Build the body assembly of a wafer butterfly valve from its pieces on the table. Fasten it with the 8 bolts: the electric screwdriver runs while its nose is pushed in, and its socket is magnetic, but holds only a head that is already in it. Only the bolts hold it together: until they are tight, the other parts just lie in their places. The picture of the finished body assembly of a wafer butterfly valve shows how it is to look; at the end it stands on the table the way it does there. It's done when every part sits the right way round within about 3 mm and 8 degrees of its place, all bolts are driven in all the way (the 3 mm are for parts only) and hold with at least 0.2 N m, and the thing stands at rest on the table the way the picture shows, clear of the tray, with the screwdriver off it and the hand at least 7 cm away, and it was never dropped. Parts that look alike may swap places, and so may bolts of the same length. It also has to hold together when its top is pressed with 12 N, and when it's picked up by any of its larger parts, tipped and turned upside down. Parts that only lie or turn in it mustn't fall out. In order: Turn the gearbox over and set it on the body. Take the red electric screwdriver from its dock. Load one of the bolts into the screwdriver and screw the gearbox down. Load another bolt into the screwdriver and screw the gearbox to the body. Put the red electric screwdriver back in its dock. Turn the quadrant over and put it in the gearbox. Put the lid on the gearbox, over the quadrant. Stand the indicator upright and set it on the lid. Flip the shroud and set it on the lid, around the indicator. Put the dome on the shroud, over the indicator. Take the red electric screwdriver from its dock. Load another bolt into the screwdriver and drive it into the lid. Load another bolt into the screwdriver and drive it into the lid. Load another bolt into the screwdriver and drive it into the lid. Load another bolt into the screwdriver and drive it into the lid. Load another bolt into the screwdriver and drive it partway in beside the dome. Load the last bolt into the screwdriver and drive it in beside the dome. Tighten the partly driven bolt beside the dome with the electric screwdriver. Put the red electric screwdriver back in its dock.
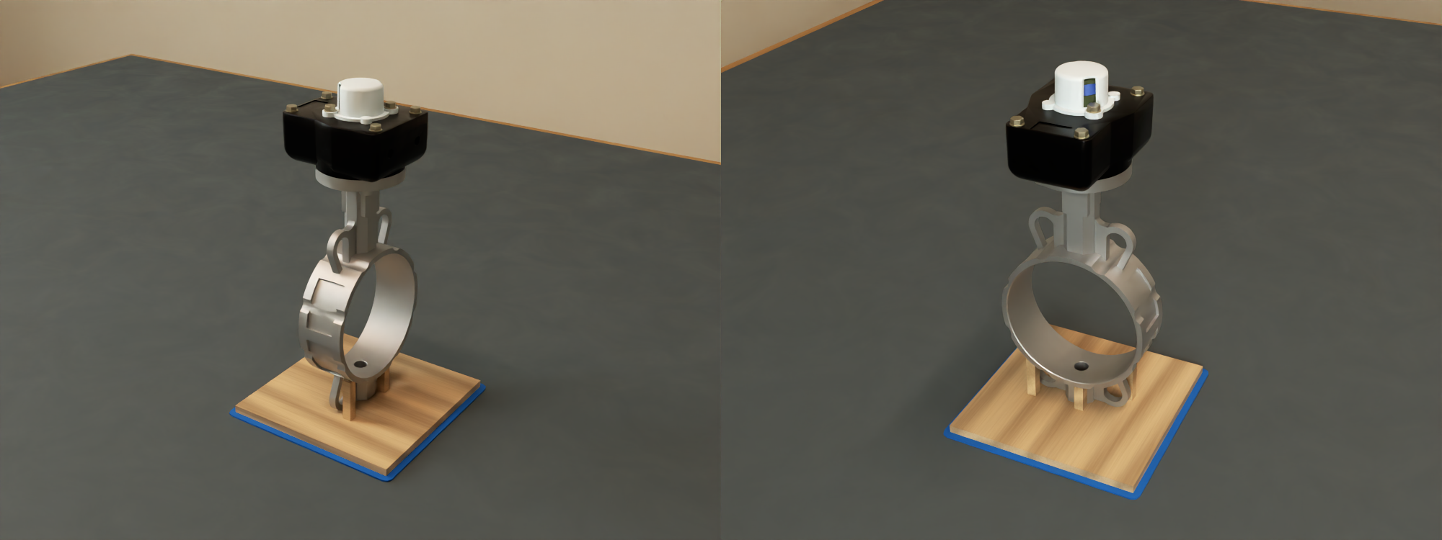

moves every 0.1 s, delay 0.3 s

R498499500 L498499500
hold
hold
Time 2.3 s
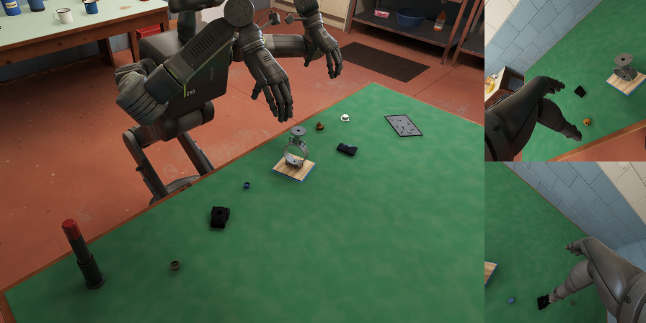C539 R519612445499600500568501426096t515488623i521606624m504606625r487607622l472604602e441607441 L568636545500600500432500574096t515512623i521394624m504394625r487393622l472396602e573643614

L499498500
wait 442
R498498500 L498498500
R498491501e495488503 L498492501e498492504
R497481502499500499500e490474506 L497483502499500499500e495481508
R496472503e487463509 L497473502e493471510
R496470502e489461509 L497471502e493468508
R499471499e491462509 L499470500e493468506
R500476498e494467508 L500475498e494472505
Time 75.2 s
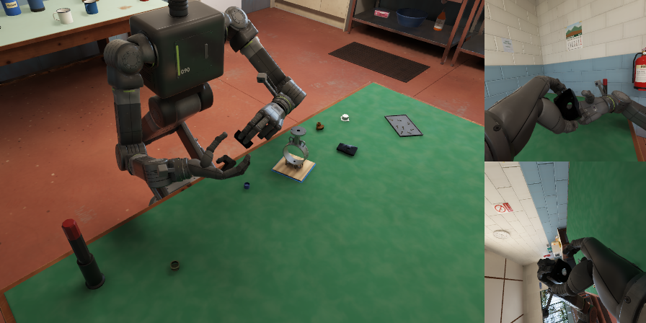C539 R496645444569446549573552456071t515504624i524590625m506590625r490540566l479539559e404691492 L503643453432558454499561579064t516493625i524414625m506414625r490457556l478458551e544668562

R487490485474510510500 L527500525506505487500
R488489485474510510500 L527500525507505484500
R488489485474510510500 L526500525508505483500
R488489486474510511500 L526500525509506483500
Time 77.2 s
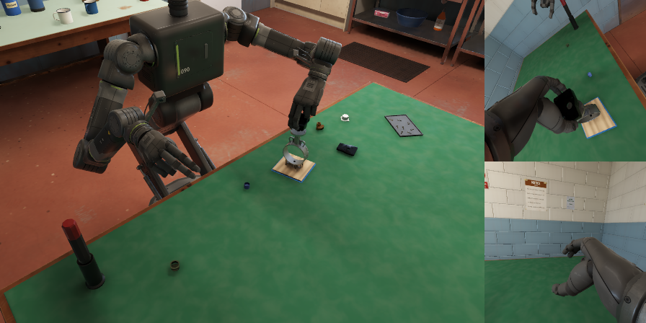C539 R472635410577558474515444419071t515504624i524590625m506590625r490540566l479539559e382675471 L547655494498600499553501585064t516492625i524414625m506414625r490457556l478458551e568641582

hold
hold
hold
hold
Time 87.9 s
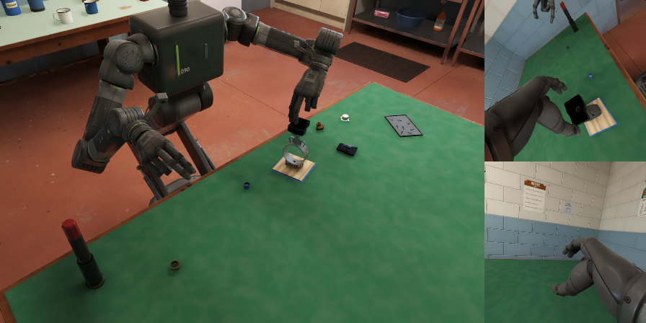C539 R470633407572560465515438423071t515504624i524590625m506590625r490540566l479539559e382674471 L548648495500600499555501584084t515503624i524404625m506403625r490459565l479460559e569637581

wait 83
Rt505503501i500505499m500501500
Rt529520500i503521495m500514501r500499508l500500502
Rt551546487i507541483m500536496r498512538l500500517
Rt548570468i509545475m500549486r492556553l490525542
Rt527563464i507531478m499550473r488599526l476568534
Rt506541473i504516484m499529479r489595489l472582505
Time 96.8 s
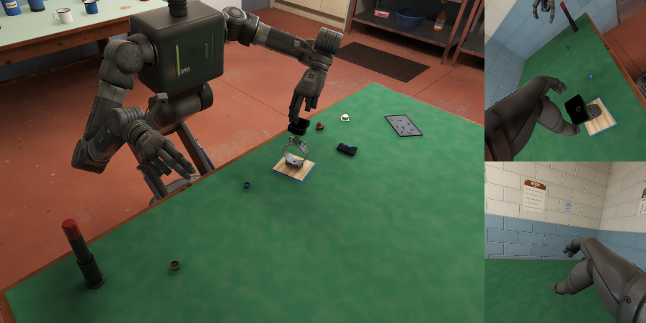C539 R470633407572560465515438423071t518505625i524592625m506591626r490540566l479539559e382674471 L548648495500600499555501584084t515503624i524404625m506403625r490460566l479461560e569637581

Rt497519486i502507491m499515486l480560481
Rt496508495m500506493r498518482
Rm500503496r500505494l499506492
hold
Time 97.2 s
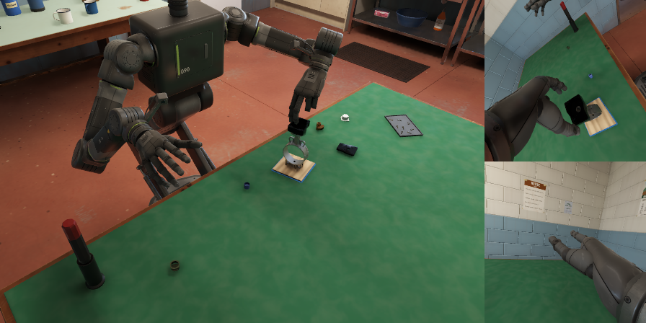C539 R470633407572560465515438423054t573575594i533640601m506648608r480614619l463582606e382674471 L548648495500600499555501584084t515503624i524404625m506403625r490460566l479461560e569637581

hold
hold
hold
hold
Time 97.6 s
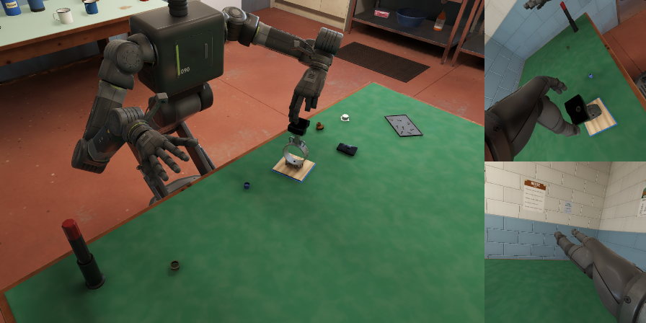C539 R470633407572560465515438423047t569587586i534644596m505655600r477648593l451621585e382674471 L548648495500600499555501584084t515503624i524404625m506403625r490460566l479461560e569637581

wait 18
R498495499501500500500 L500494501
R495489495503500500500 L500485502
R490480489505500500500 L505478504498498501500
R485471484508500499500 L513475509494494502500e505491516
R481464481510499499500 L522478515489488503500
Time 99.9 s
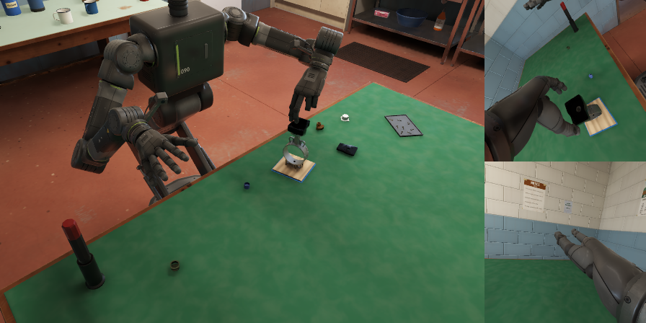C539 R470633406572560466515439423046t569588586i534644596m505654602r477648593l451621585e382674470 L548647495500600499555501584084t515503624i524404625m506403625r490460566l479461560e569637581

R478460481511499498500 L527483519486484505500
R474458480512499497500 L529489521485482507500
R472460480513498496500 L528493519484480508500
R470464480513498495500 L526496517484479509500
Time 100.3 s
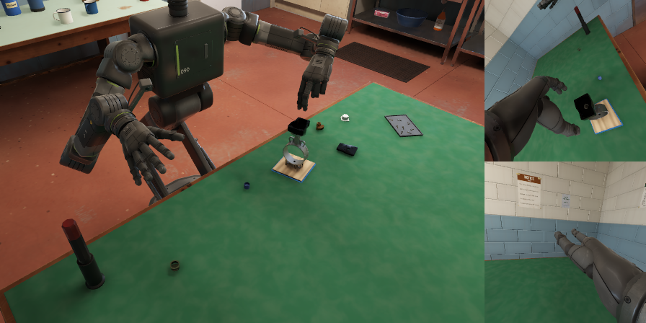C539 R464621399573563474515448416046t569588586i534644596m505654602r477648593l451621585e380665461 L554638498498599488544512589084t515503625i524404625m506403625r490460566l479461560e570634586

R466468480513498493500 L525497516484479509500
R463475481513498490500 L524498516485478510500
R460486482512498488500 L523499516485478510500
R459498482511498486500 L523499515485477510500
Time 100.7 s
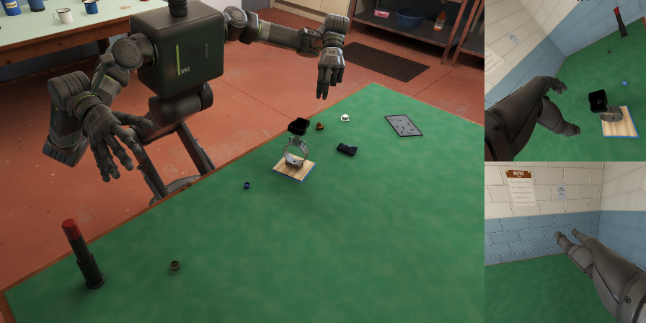C539 R452606391577563488515464408046t569588586i534644596m505654602r477648593l451621585e378650452 L565635504493593465516536592084t515503625i524404625m506403625r490460566l479461560e568638607

R458511484510499486500 L522499515486477510500
R459521486508500485500 L521499514486477510500
R460529488506500486500 L520499514487476510500
R464534490504500487500 L519499513487477510500
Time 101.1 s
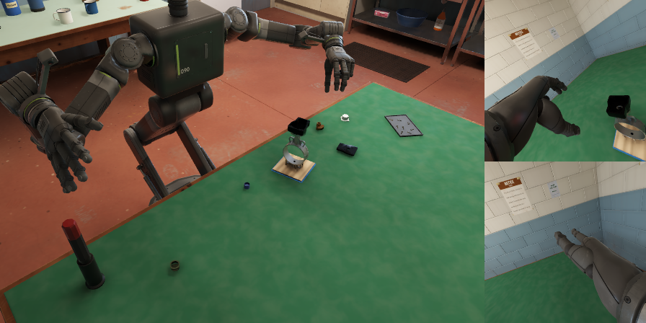C539 R437602384587549500513477403046t569588586i534644596m505654602r477648593l451621585e376646451 L575635510496583444481554582084t515503625i524404625m506403625r490460566l479461560e563638626

R466538491503501487500 L521499513487476509500
R468540492503501487500 L523499513488476509500
R469541493502502488500 L523499513490477508500
R470541494501502489500 L521499512492480506500
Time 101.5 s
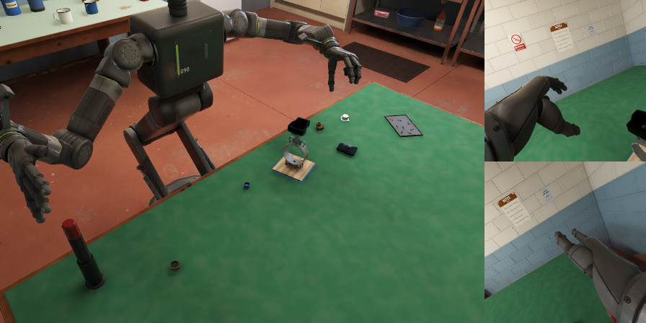C539 R421613379595531503509483402046t569588586i534644596m505654602r477648593l451621585e377656456 L583634515506571430450563560084t515503625i524404625m506403625r490460566l479461560e557637637

R470542494501502489500 L518500511494483505500
R470542495501502489500 L515500509495487504500
R470542496500503489500 L513500506497491503500
R474541498499503490500 L509500504498494501500
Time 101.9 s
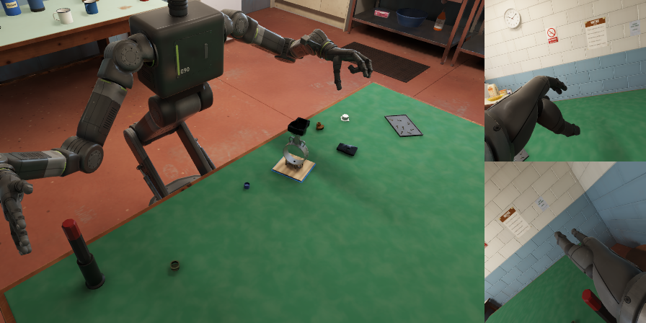C539 R410627376599516502504484401046t569588586i534644596m505654602r477648593l451621585e380666462 L591633519520563425432564536084t515503625i524404625m506403625r490460566l479461560e550656632

R481537501499503490500 L505500502
R495529505500503493500
R511516510500502496500
R521504512
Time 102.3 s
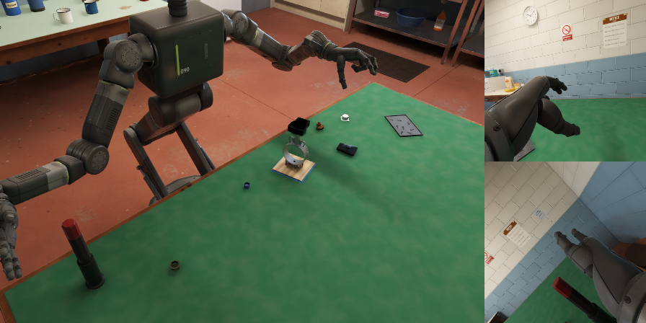C539 R396646374600498497497484401046t569588586i534644596m505654602r477648593l451621585e382671466 L596633522528559425425563521084t515503625i524404625m506403625r490460566l479461560e547663628

R521499510
R514499506
R506499503
hold
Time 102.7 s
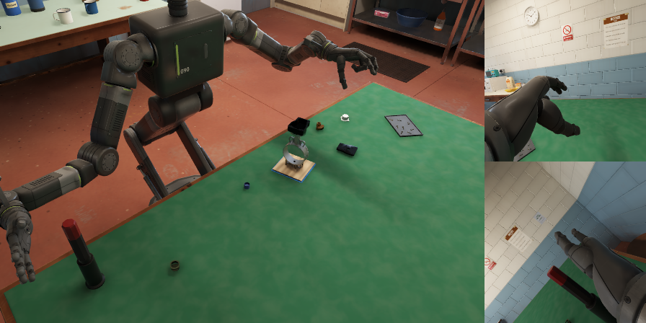C539 R400652378600493495494484401046t569588586i534644596m505654602r477648593l451621585e388677471 L596633522529559425425563521084t515503625i524404625m506403625r490460566l479461560e547663628

hold
hold
R501499500
hold
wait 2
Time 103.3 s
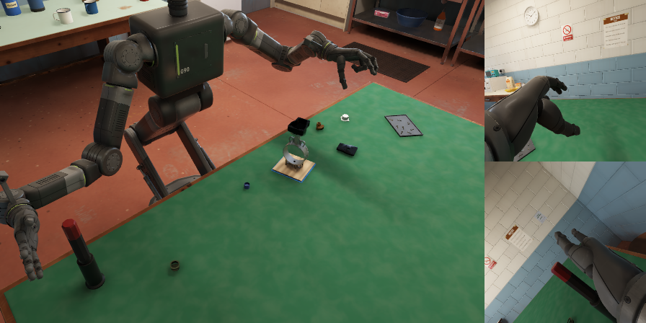C539 R403652379600493495494484401046t569588586i534644596m505654602r477648593l451621585e390679473 L596633522529559425425563521084t515503625i524404625m506403625r490460566l479461560e547663628

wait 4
R506499503
R513499506
R520500509500499501500
R523500510
R523500510e516510509
R521500509
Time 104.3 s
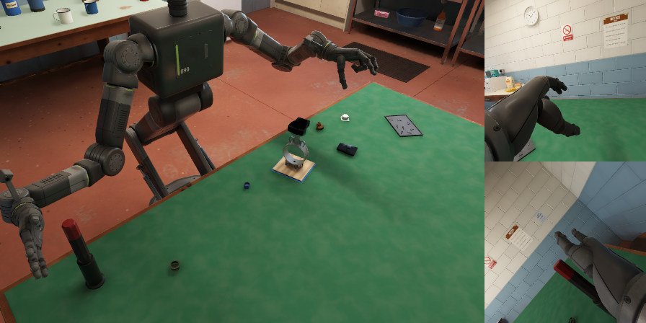C539 R406652380600493495494484401046t569588586i534644596m505654602r477648593l451621585e391680474 L596633522529559425425563521084t515503625i524404625m506403625r490460566l479461560e547663628

R518499508501500500500
R514499506
R508499504
hold
